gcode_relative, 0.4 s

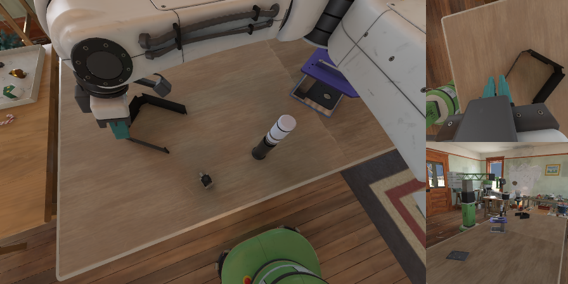R 711 319 184, -10 33 -94, 99 2 -10, 11. Base. Head -20 68. Camera 495 176 501, 34 -13 -93, -34 -94 0

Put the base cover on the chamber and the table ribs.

M100 (base) 0.0 10.6 0.0
